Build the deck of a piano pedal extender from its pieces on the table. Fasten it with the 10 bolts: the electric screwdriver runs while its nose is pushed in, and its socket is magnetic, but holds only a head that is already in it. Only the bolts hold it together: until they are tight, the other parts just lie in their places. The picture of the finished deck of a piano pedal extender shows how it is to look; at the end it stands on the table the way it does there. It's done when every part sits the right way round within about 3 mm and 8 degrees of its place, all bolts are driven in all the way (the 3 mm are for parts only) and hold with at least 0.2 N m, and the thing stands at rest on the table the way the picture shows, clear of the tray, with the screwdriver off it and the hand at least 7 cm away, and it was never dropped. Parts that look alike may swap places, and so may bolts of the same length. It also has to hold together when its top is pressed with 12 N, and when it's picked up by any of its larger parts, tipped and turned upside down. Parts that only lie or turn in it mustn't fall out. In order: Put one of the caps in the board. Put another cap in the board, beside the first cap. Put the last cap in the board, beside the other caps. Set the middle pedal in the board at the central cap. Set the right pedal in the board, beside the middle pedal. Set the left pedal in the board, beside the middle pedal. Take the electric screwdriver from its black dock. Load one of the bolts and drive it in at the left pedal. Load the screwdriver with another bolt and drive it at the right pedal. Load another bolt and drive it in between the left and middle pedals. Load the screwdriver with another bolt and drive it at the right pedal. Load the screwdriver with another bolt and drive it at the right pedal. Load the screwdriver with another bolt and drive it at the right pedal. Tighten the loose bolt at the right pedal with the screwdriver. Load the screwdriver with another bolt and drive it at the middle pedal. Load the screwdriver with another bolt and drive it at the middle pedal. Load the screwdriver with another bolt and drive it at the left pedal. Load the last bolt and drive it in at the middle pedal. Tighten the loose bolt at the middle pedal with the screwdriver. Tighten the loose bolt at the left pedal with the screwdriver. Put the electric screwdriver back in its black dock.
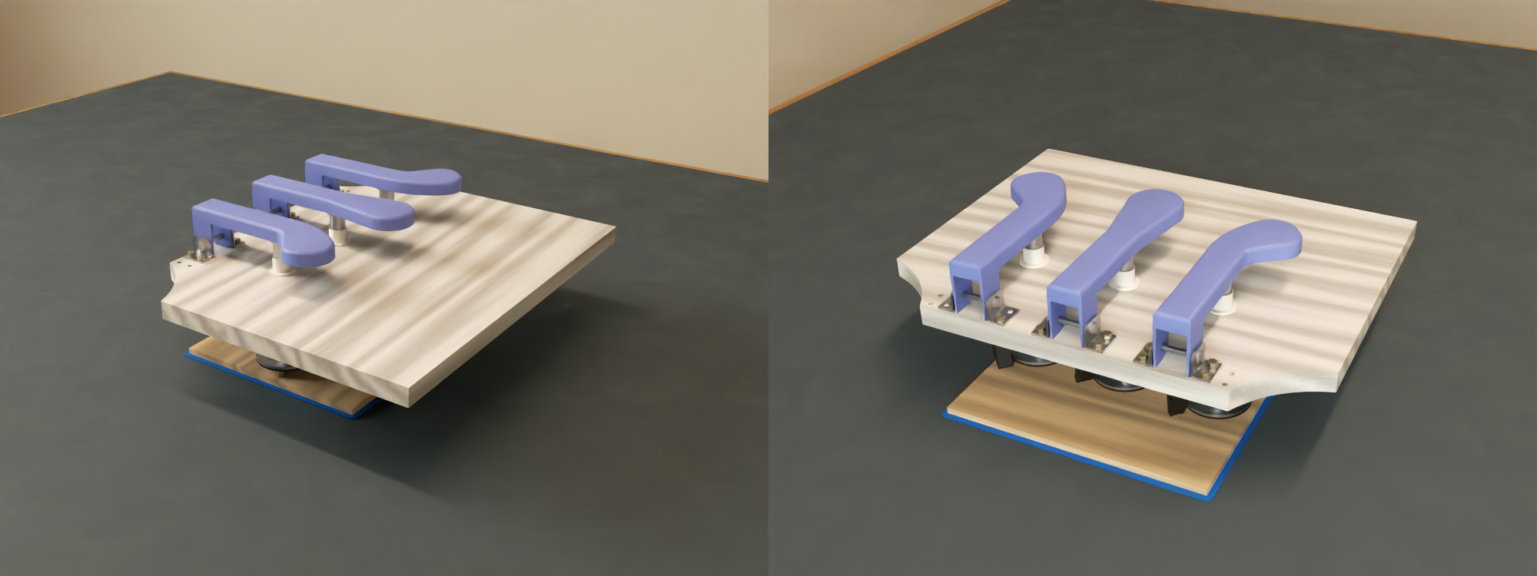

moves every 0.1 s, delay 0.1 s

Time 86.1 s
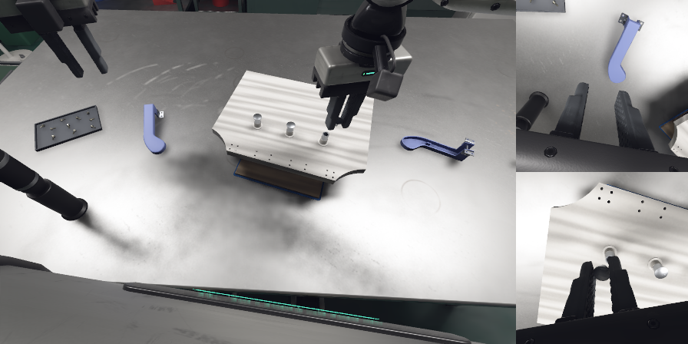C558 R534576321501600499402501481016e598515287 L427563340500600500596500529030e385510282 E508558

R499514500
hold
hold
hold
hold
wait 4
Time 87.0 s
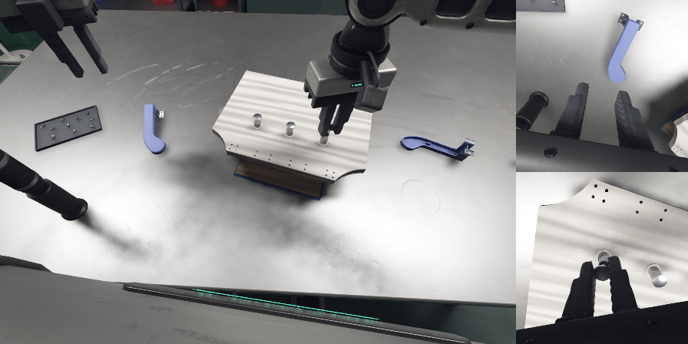C558 R533580321501600499402501480016e597518289 L427563340500600500596500529030e385510282 E508558

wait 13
R500502501
R499505502
R499506502
R499505502
R500504501
R500504500
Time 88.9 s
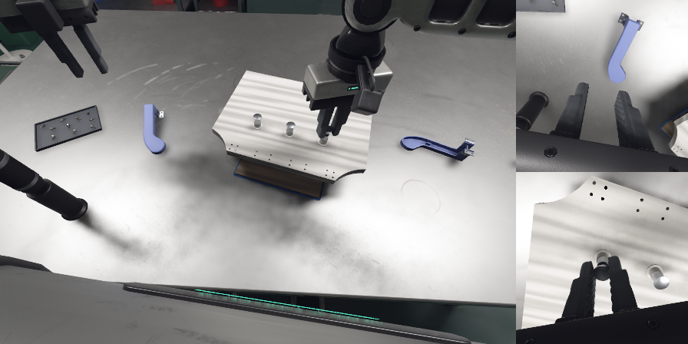C558 R533582322501600499402501480016e596519289 L427563340500600500596500529030e385510282 E508558

R500504500
R500503500
R500503500
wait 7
R499501500
R498501500
hold
hold
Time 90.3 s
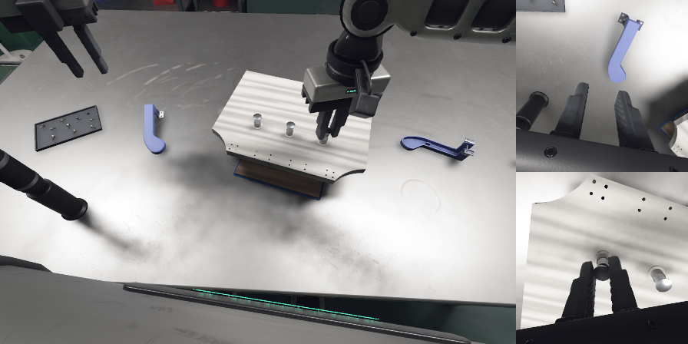C558 R533583322501600499402501480016e596520290 L427563340500600500596500529030e385510282 E508558

R499502500
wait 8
R498502500
R497502500
R497502499
hold
R498502498
R498501498
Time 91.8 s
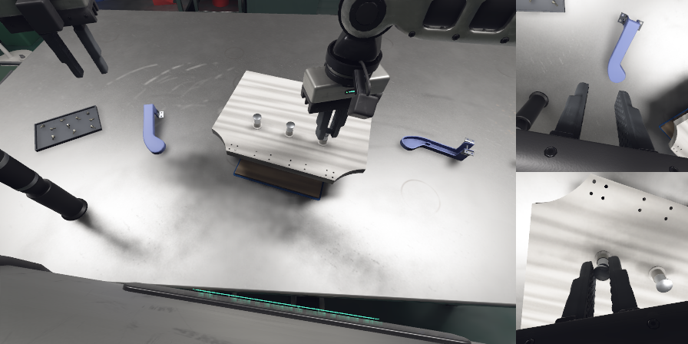C558 R533584322502600499402502480016e596520290 L427563340500600500596500529030e385510282 E508558

R499500499500500501500
R500500499
R500500500
hold
R500500501
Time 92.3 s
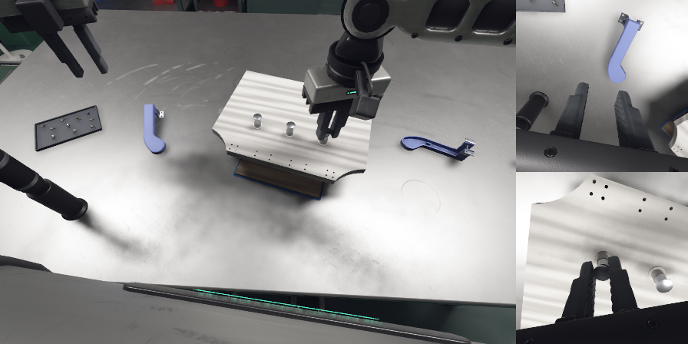C558 R533584322501600499402501480016e596520289 L427563340500600500596500529030e385510282 E508558

R500500502
hold
R499500501
R498500501
hold
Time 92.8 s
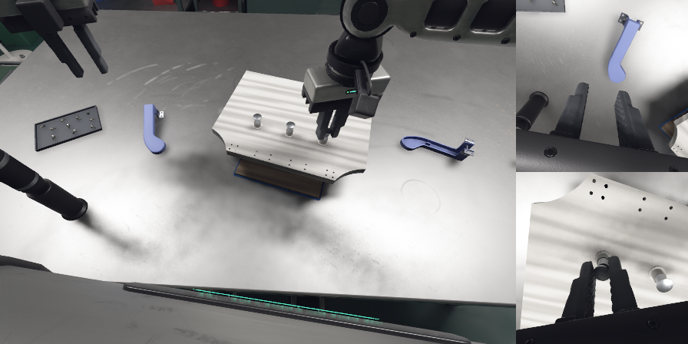C558 R533584322501600499402501480016e596520290 L427563340500600500596500529030e385510282 E508558

R497500501
R497500500e499496500
R498501500
R499501500
hold
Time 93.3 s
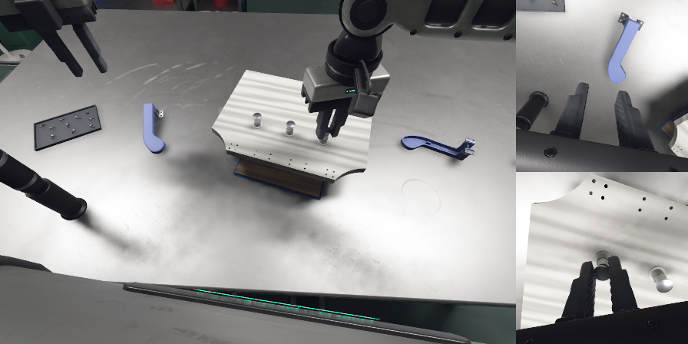C558 R533583322501600499402501480016e596518290 L427563340500600500596500529030e385510282 E508558

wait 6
R499502500
R499504500
R498505500
R498505500
R498505500
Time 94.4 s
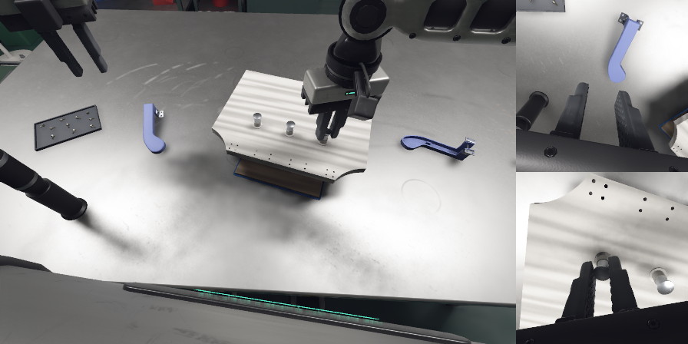C558 R533584322501600500402501480016e596519290 L427563340500600500596500529030e385510282 E508558

hold
hold
hold
hold
hold
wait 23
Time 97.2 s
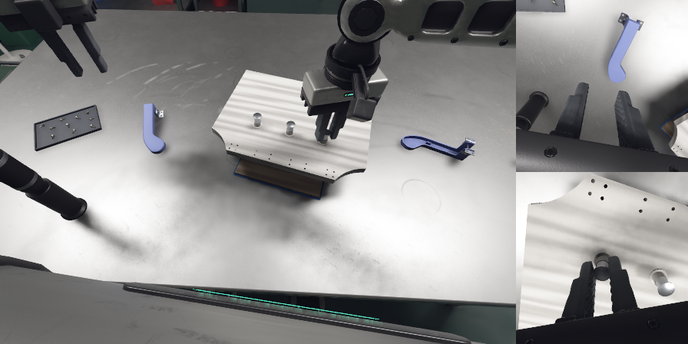C558 R533585322501600500402501480016e596519290 L427563340500600500596500529030e385510282 E508558

hold
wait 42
E499500
E487497
E461489
E428480
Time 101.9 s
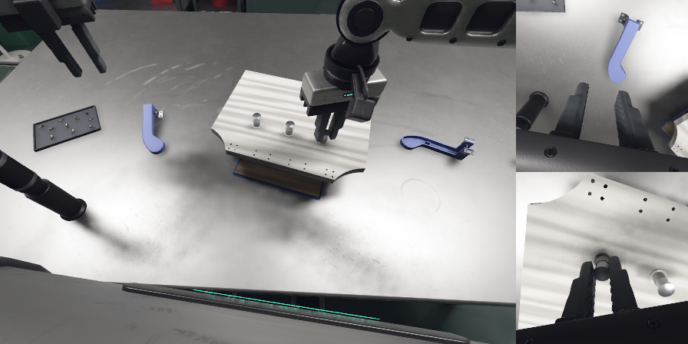C558 R532585322501600500402501479016e595519291 L426563339500600500595500530030e385510280 E507558

E401472
E389469
E397471
E424479
hold
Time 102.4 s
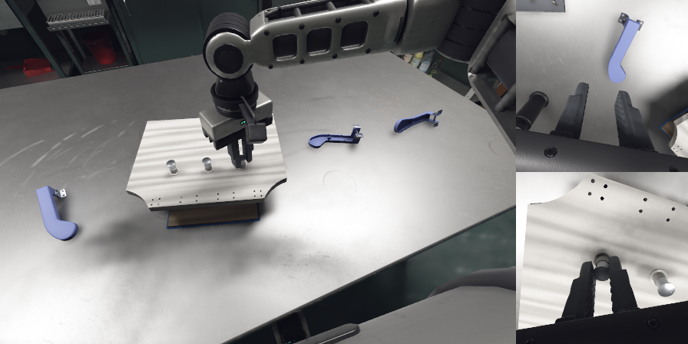C550 R487588325501600500422501437016e558522325 L386565292500600500572500570030e375512221 E481550

hold
hold
hold
hold
hold
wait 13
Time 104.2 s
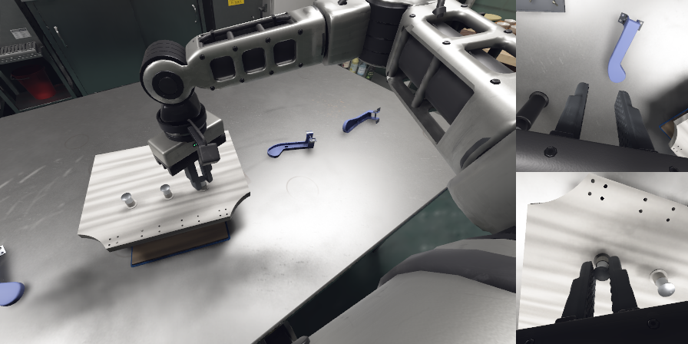C548 R473588321501600500432501426016e543523332 L378566274500600500561500580030e378513202 E472548

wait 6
R499502499500500501515
R499502499500500501514
hold
hold
R500499500
R500492500
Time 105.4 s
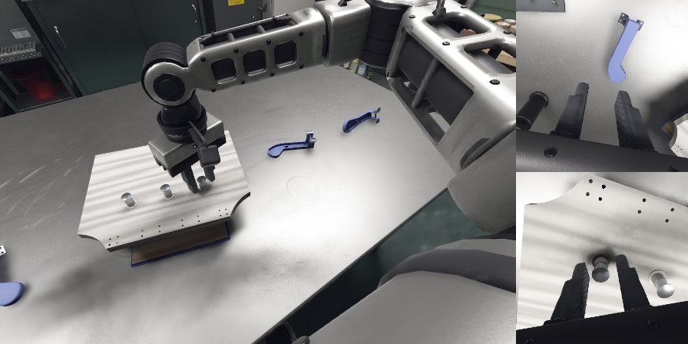C548 R473589321501600500432501426030e543523332 L378566274500600500561500580030e378513202 E472548

R501484501
R504478506500502499500
R508477513500505498496
R514481523500508497500
R519487532501511496500
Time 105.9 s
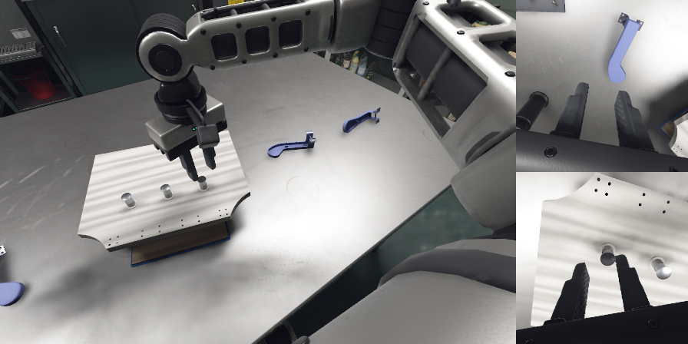C548 R475581323502600500430502429026e546519332 L378566274500600500561500580030e378513202 E472548

R525491539501515495500e514493499
R529492542502517494500
R531492543502518493500
R531493543503518493500
R532494542504518493500
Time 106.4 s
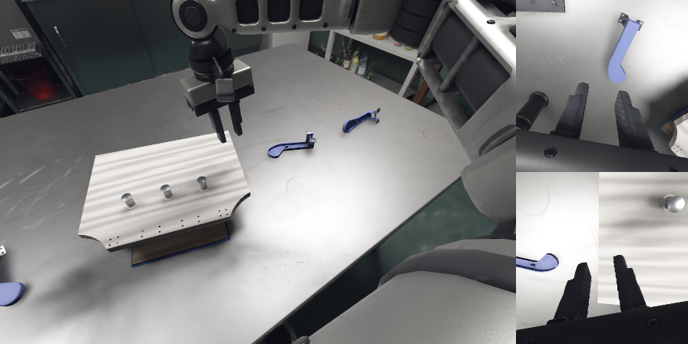C548 R488575343511599501414510450026e553517331 L378566274500600500561500580030e378513202 E472548

R534496541504519493500e508496499
R536500539504519494500
R538502538505519493500
R540505536506520493500
R541505535507520493500e506501499
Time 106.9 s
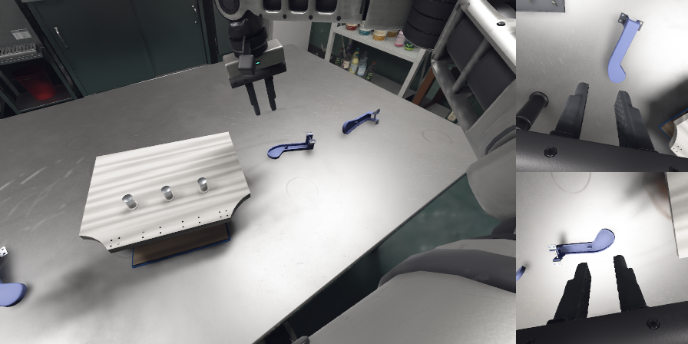C548 R507575365524597501404524484026e558517331 L378567274500600500561500580030e378514202 E472548

R543508532508520493500
R543510530508520493500
R544514528508520493500
R545517526509519493500
R545519522509519493500e506508500
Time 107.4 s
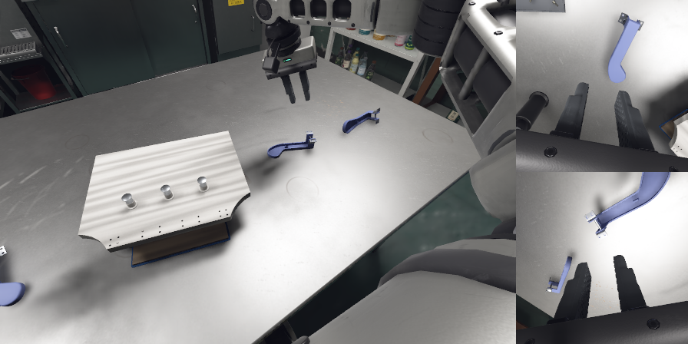C548 R530579382537593503409535523026e561520331 L378567274500600500560500580030e378513201 E472548

R545521518510519493500
R544522516510518493500
R543524514510517494500
R541525513510516494500
R539525510509514495500
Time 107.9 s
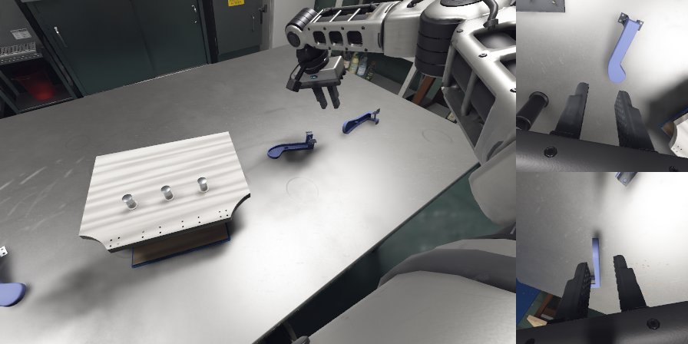C548 R553591392549587504428538558026e564526331 L378567274500600500561500580030e378513201 E472548

R530522507506509496500
R519517504503504498500
R507509502
R502503500
hold
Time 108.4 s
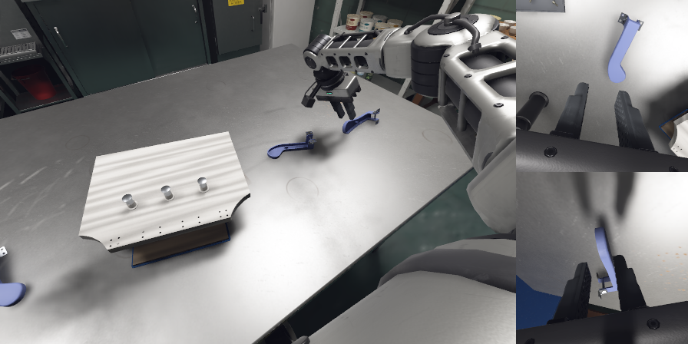C548 R567601395555584504440536571026e566533330 L378567274500600500561500580030e378513201 E472548

hold
hold
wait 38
R501502501
R503507503
R505512504500499500500
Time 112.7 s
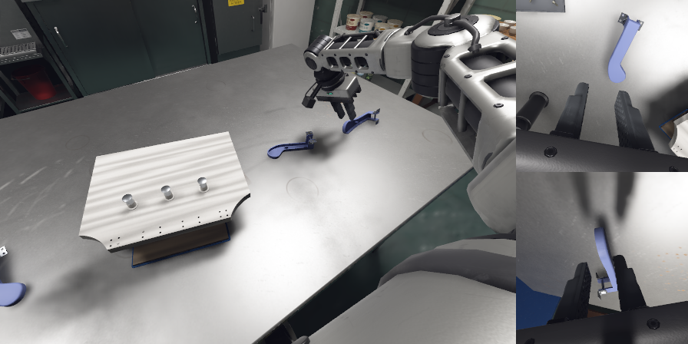C548 R567601395555584504440536571026e566533330 L378567274500600500561500580030e378513202 E472548

R508516503
R510516502
R510515501
R507511501
R504506500
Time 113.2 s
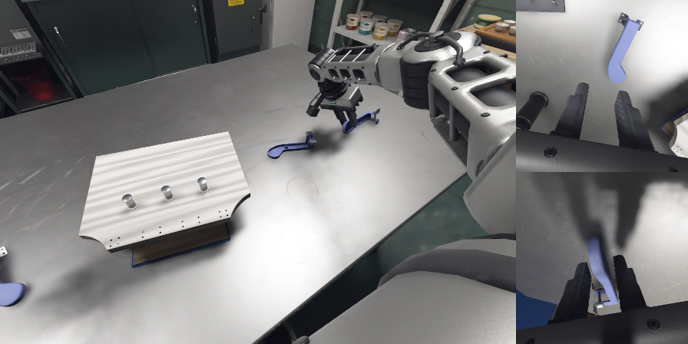C548 R572609396555584505439536571026e564538330 L378567274500600500561500580030e378513202 E472548

hold
hold
R500500500500500500474
hold
hold
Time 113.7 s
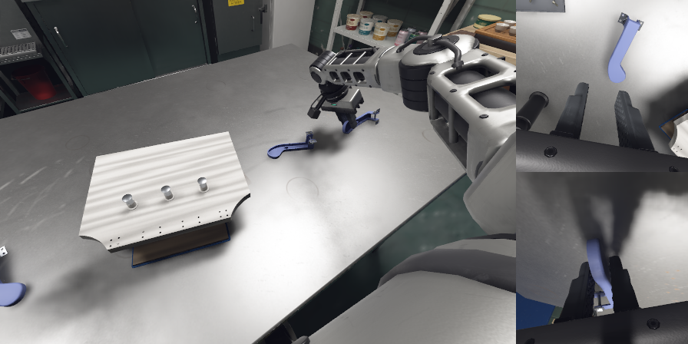C548 R572610397555584505439536571010e564538330 L378567274500600500561500580030e378513202 E472548

hold
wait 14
R500496500e501494501 L504499502501500499518
R500487500 L510498508502500497500e500500504
R498475498500500501500 L520496515504500495500
R493465494498498503500 L533492523506499493500
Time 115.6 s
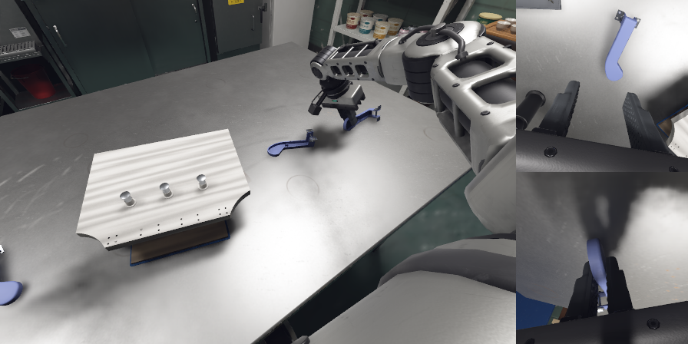C548 R572606396555584505439536570011e565534330 L380566275502600501560498580048e378513202 E472548

R485466487495495505500 L542493527507499490500
R474467480492491509500 L546490531508499489500
R466471473490488513500 L547490532509498489500e503493519
R461472470490487515500 L549489533509498489500
R458473468489486515500 L548489533509499488500
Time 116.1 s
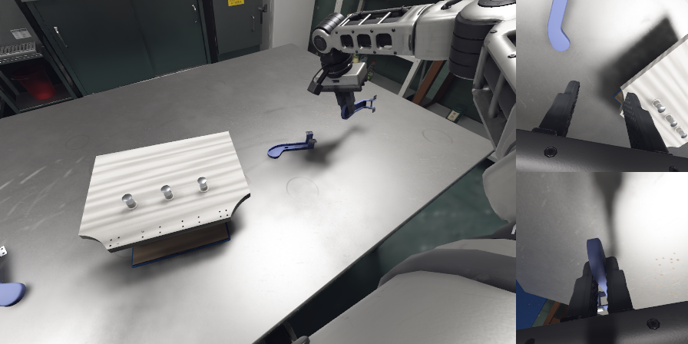C548 R562591388542591502426533559011e575524327 L401562290518597515557478579048e379511211 E472548

R456473468490485516500 L547490534508499488500
R456474468491485517500 L546490535508499488500
R456475467492485517500 L547489534509499489500e507497524
R456476466492484518500 L546488532509499489500
R454477466493484519500 L546487531509499488500
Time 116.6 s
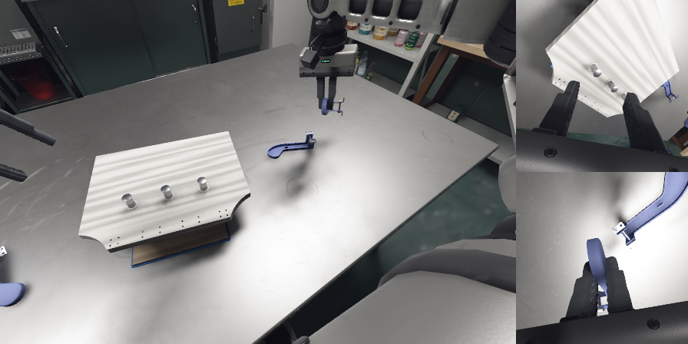C548 R539577371515599493406516532011e582520324 L426556308537588529548455575048e382509224 E472548

R454478467495484519500e504496497 L545487531508498488500
R453479466496483519500 L542488529508498489500
R454480466497483520500 L536490525507499491500
R454481465498484521500 L527492519506500493500
R454482465500484522500e503501499 L517495512504500495500
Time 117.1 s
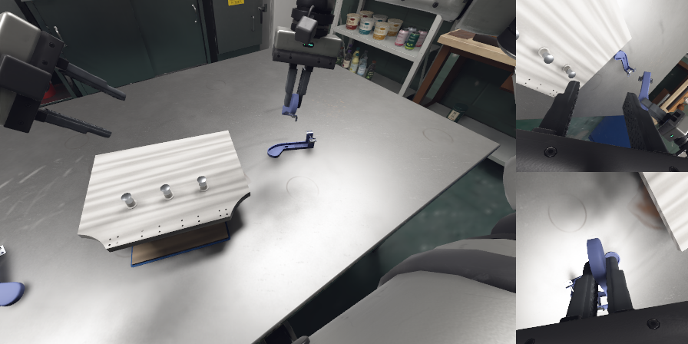C548 R516565353484597484401484501011e584519322 L449550323552575541536437569048e387509237 E472548

R453482464501484522500 L507498505
R452483464502485522500
R452486464503485522500
R453487465504486523500e495505503
R454488465504487523500
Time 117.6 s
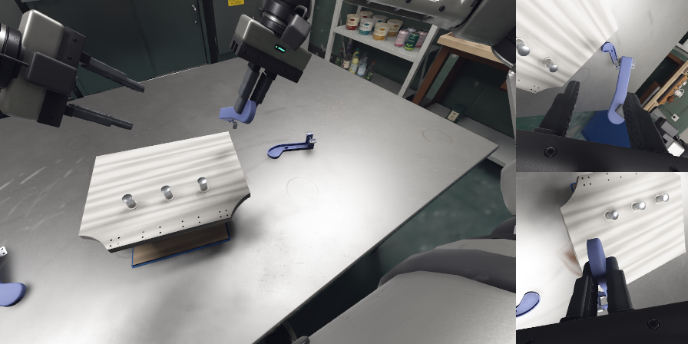C548 R491558334454586477418449474011e584522323 L454550326555571544533433566048e388511240 E472548

R459490470505489520500 L500499500
R468492476504492515500
R480495485502495510500
R491497493
R497499498500499502500
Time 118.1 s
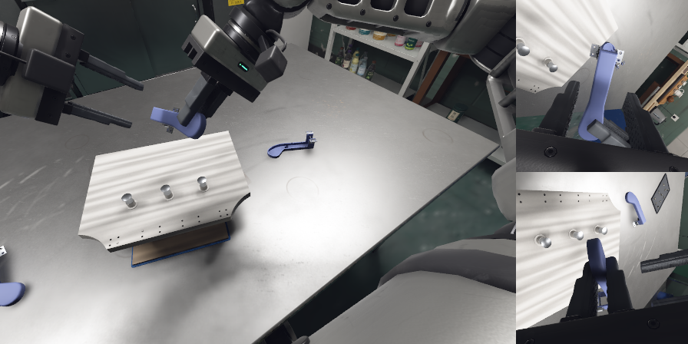C548 R473553320435571473443430457011e580524325 L454549326555571544533433566048e388510240 E472548

hold
hold
hold
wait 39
L501502501
L504507504500500499500
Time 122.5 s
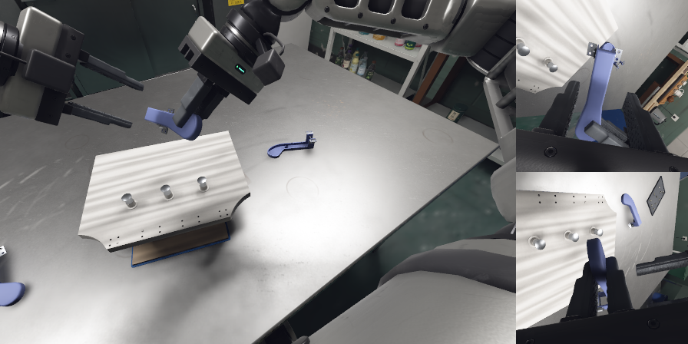C548 R472553320434570472444429457010e580524325 L454549326555571544533433566048e388510240 E472548

L508513507
L511517509499500499500
L513518510
L512516510
L509510508
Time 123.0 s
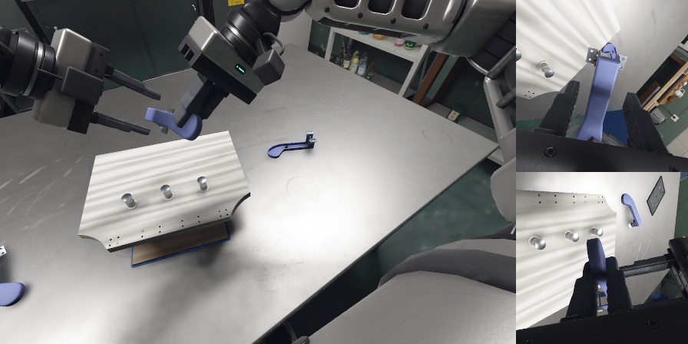C548 R472553320434570472444429457010e580524325 L458556330557570543532433567048e390513245 E472548

L504505503
hold
hold
L500499500500499500460
L500499500500500500460
